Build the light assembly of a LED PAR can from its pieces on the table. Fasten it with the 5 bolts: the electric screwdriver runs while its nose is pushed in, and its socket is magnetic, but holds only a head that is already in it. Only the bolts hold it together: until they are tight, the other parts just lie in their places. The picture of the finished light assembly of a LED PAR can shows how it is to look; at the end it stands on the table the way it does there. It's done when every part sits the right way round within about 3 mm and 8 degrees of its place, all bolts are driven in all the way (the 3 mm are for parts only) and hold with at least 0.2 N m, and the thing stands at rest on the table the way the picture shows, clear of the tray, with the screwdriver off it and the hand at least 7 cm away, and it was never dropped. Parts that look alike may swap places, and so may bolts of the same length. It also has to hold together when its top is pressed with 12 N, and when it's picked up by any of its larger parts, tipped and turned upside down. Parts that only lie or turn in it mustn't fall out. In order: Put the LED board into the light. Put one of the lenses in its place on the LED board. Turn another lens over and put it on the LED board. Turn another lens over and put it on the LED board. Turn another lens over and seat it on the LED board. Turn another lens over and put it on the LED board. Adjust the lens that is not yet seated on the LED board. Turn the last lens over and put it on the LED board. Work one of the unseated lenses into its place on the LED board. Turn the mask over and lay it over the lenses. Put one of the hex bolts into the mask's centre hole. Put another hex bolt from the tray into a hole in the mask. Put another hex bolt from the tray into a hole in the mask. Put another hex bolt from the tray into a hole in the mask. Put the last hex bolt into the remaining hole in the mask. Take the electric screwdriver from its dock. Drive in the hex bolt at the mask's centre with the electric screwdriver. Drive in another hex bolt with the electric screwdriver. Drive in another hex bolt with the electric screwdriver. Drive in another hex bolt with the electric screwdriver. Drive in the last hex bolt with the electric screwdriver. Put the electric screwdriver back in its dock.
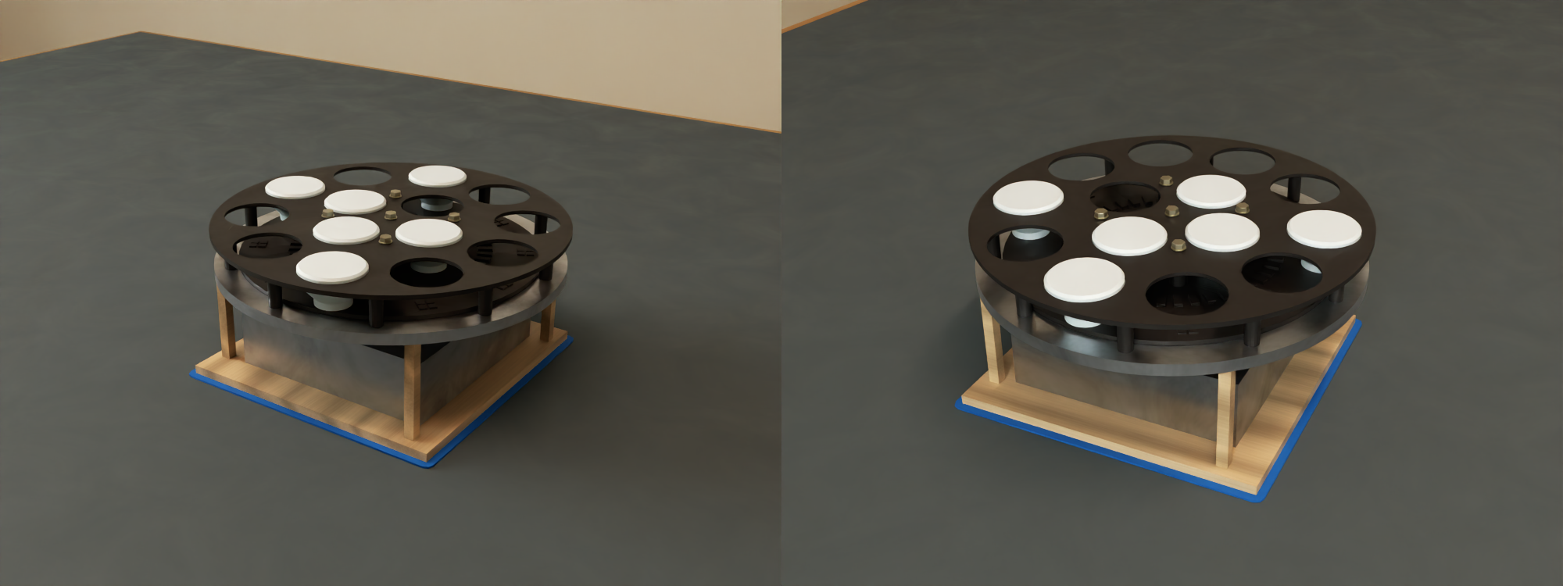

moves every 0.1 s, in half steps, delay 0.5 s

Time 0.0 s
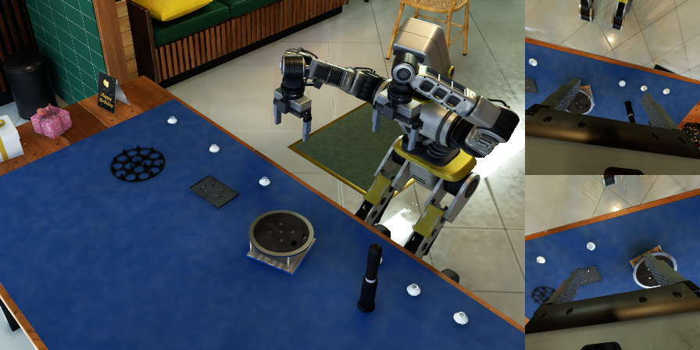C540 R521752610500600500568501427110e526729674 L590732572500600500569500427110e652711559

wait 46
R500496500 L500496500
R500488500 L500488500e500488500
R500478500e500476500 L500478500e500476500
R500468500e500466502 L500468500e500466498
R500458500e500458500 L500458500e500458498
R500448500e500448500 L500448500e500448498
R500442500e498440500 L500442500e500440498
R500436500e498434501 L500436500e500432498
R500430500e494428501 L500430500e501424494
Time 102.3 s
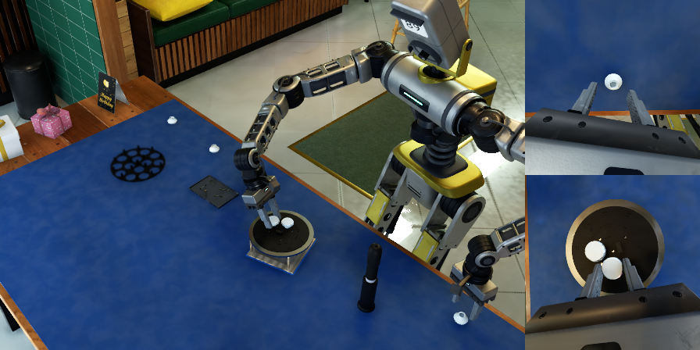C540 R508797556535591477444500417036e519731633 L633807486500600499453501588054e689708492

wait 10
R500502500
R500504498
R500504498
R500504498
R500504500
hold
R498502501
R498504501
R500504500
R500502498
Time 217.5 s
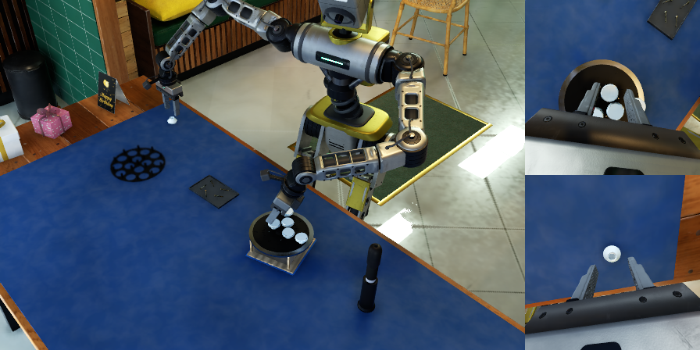C540 R409806720501600500431500573054e459703740 L507790557461591516538500593044e599729557

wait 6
L500502500
L502508499
L503514497
L505522497
L505526497
L504524499
L502518500
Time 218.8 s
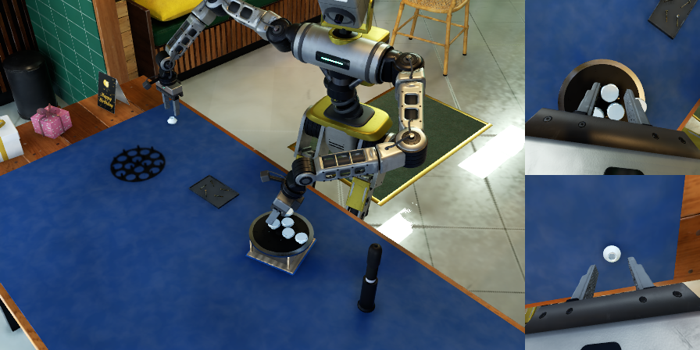C540 R409806720501600500432500573054e459703740 L507791556461591516538500593044e599729558

L500514502
L500510500
hold
hold
hold
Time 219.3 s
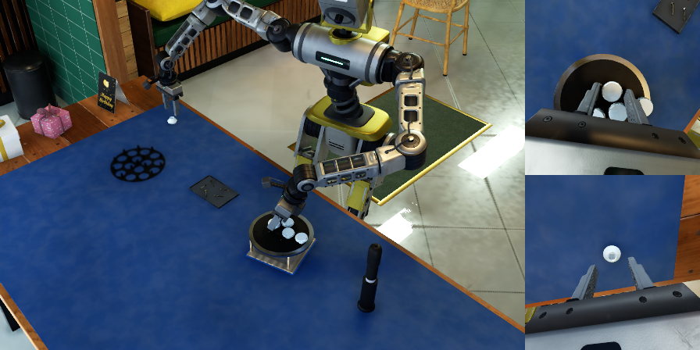C540 R409806720501600500431500573054e459703740 L508796556461591516538500593044e599732558

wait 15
L500498500500500500489
hold
hold
hold
hold
L500498500
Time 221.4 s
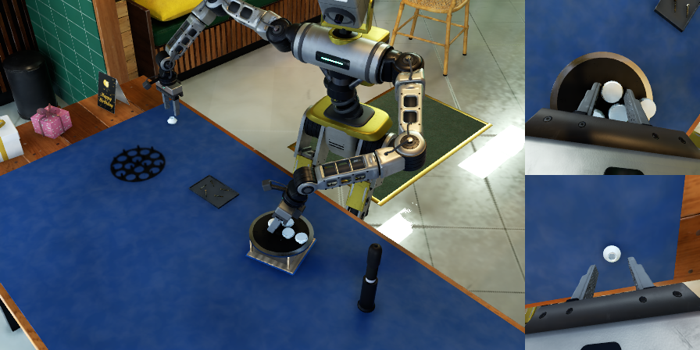C540 R409806720501600500432500573054e459703740 L508798556461591516538500593044e599733559

hold
L495498503
L495500505
L497502505
hold
L500502502
hold
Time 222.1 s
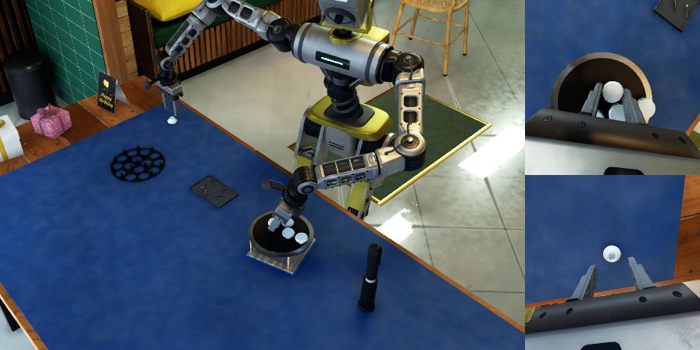C540 R409806720501600500431500573054e459703740 L508798556461591516538500593036e599732558

L500502500
hold
L500502498
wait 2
L502500499
hold
L500500500500500500514
L498500501500500500508
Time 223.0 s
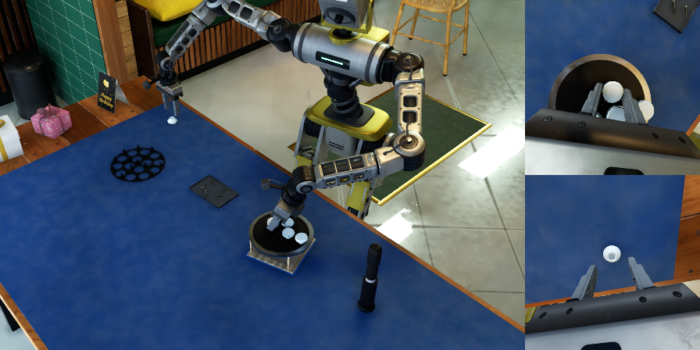C540 R409806720501600500432500573054e459703740 L507798557461591516538500593036e598733559

hold
hold
hold
hold
hold
hold
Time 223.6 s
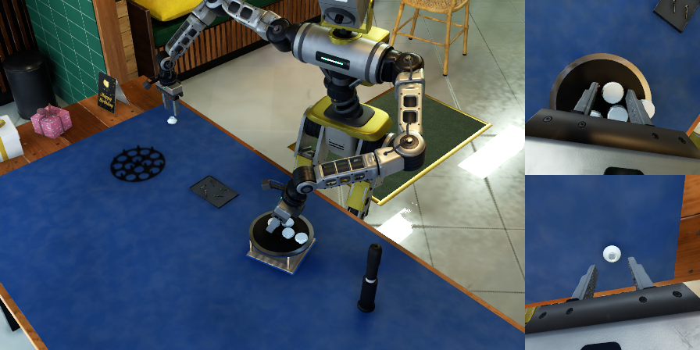C540 R409806720501600500431500573054e459703740 L507798556461591516538500593046e598733559

hold
hold
hold
hold
hold
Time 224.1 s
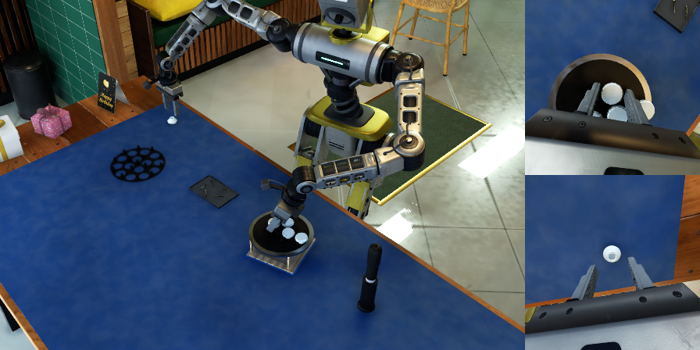C540 R409806720501600500432500573054e459703740 L507798557461591516538500593044e598733559

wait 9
L500500500500500500489
hold
hold
hold
L498498500
L498498500500496500500
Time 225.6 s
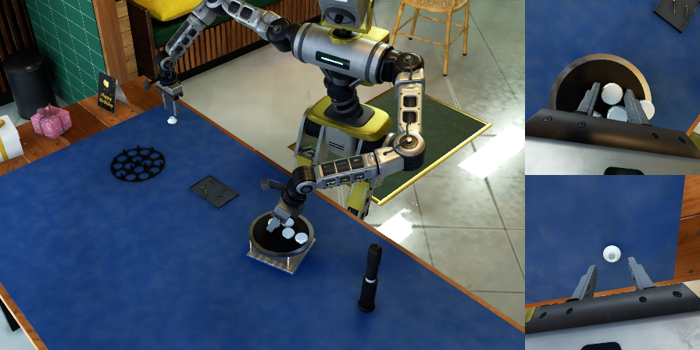C540 R409806720501600500432500573054e459703740 L507798557461591516538500593044e598733559

L496498499500488500500
L498500500500482500500
L498498501500480500500
L498500501500482500500
L496500501500482500500
L498502500500486500500
L500504500
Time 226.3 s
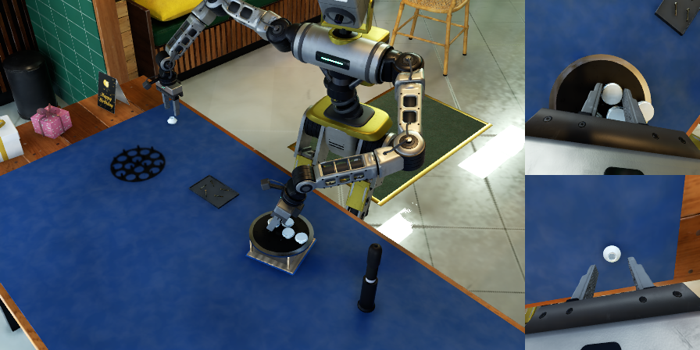C540 R409806720501600500432500573054e459703740 L507798556461591514534500594036e598733559

hold
hold
hold
L500502500
hold
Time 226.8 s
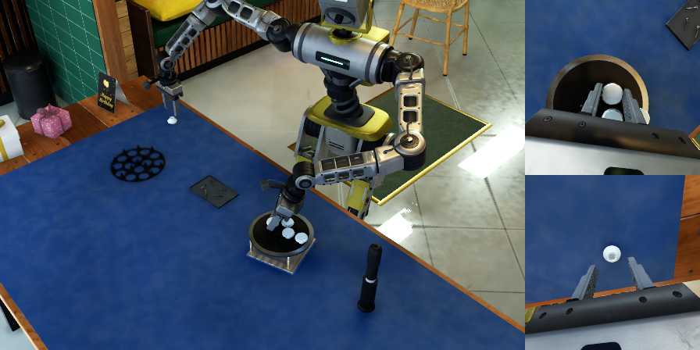C540 R409806720501600500432500573054e459703740 L506798557459591507518500598036e599732558

L500502498
hold
hold
hold
L500502500500500500514
L500502500500500500508
hold
L498500500
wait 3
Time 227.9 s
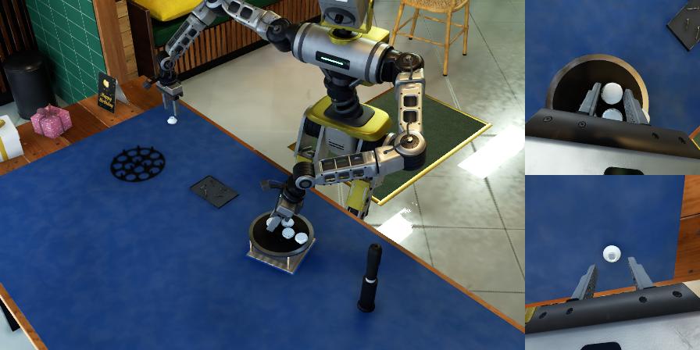C540 R409806720501600500431500573054e459703740 L506798557459591508518500598049e599732558

hold
hold
hold
hold
hold
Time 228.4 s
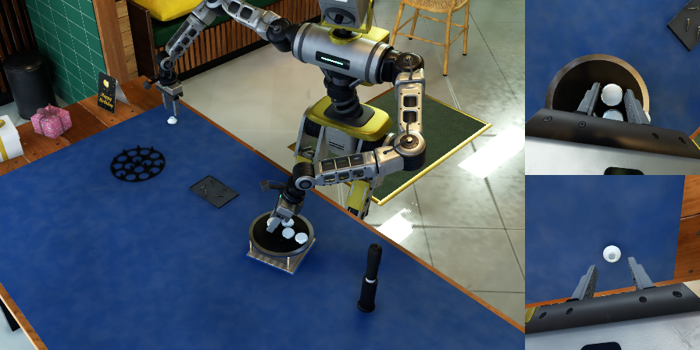C540 R409806720501600500431500573054e459703740 L506799556459591507518500598044e599732558

hold
hold
hold
hold
hold
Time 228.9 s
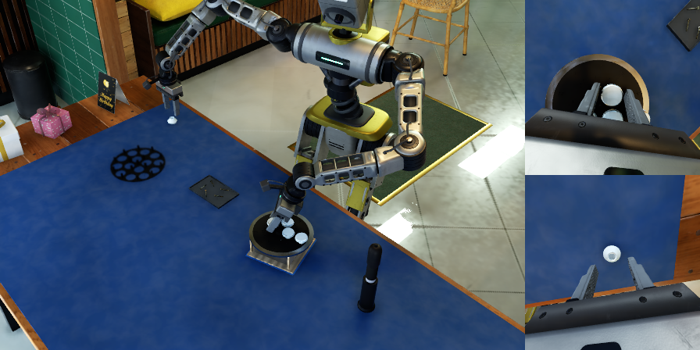C540 R409806720501600500432500573054e459703740 L506799556459591507518500598044e599732558

hold
hold
hold
hold
hold
hold
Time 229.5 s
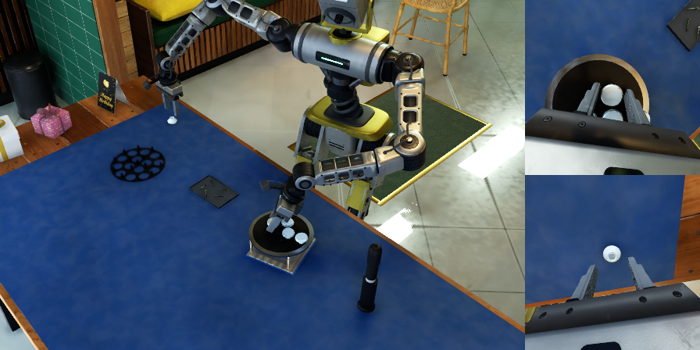C540 R409806720501600500432500573054e459703740 L506799556459591507518500598044e599732558

hold
hold
hold
hold
hold
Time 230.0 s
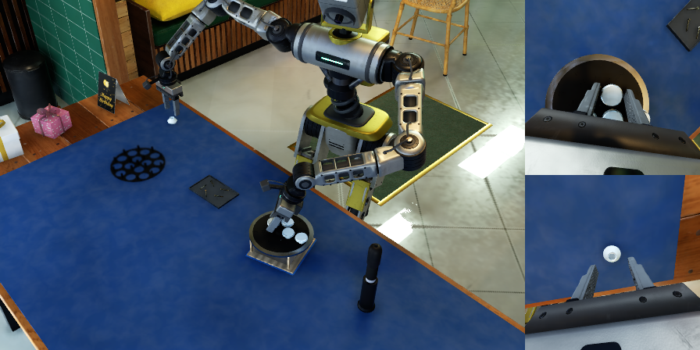C540 R409806720501600500432500573054e459703740 L506799556459591507518500598044e599732558

hold
hold
hold
hold
hold
hold
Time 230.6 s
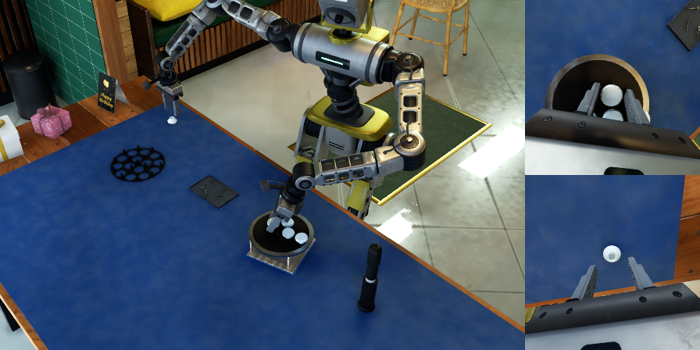C540 R409806720501600500431500573054e459703740 L506799556459591507518500598044e599732558

hold
hold
hold
hold
hold
hold
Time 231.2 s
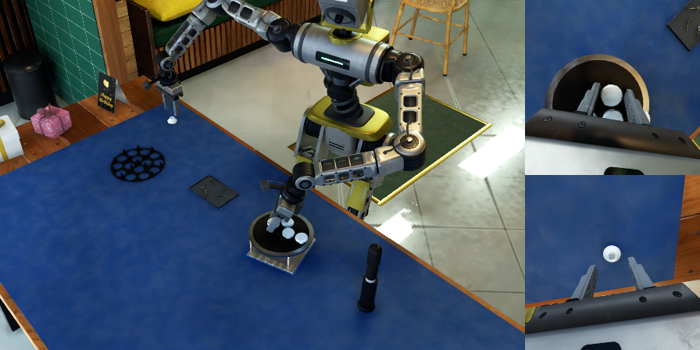C540 R409806720501600500431500573054e459703740 L506799556459591507518500598044e599732558

hold
hold
hold
hold
hold
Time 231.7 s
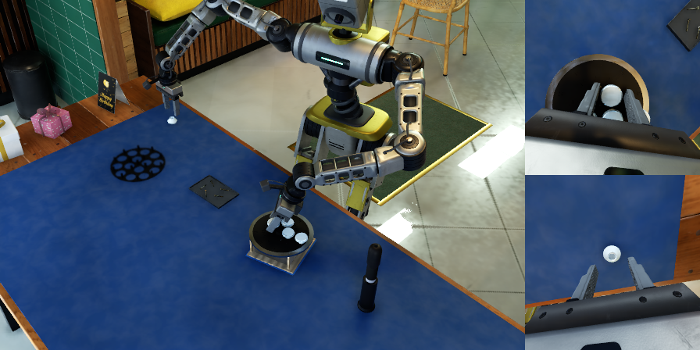C540 R409806720501600500432500573054e459703740 L506799556459591507518500598044e599732558

hold
hold
hold
hold
hold
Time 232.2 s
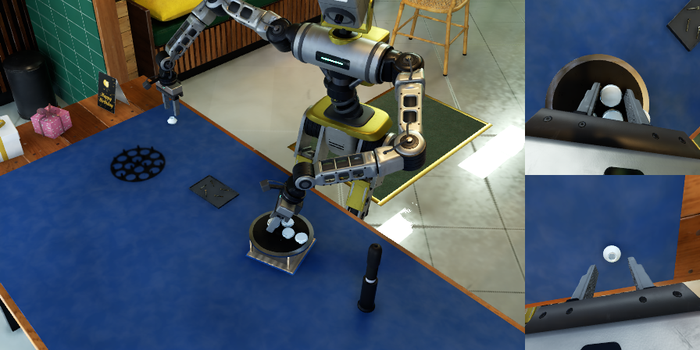C540 R409806720501600500432500573054e459703740 L506799556459591507518500598044e599732558

hold
hold
hold
hold
hold
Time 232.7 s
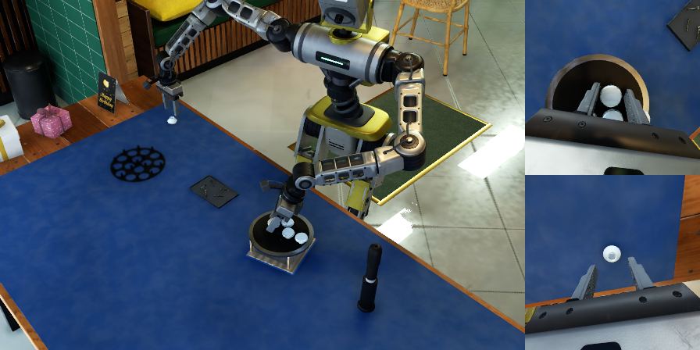C540 R409806720501600500432500573054e459703740 L506799556459591507518500598044e599732558

hold
hold
hold
hold
hold
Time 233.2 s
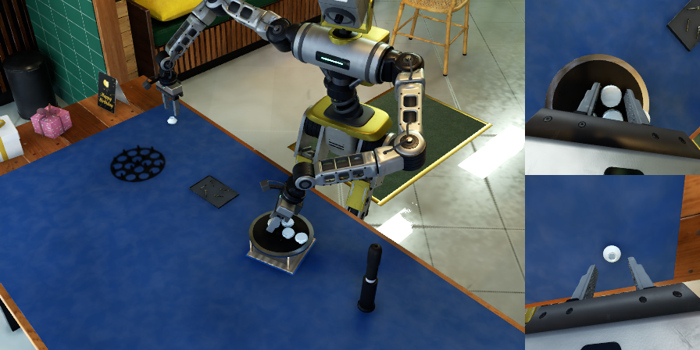C540 R409806720501600500432500573054e459703740 L506799556459591507518500598044e599732558

hold
hold
hold
hold
hold
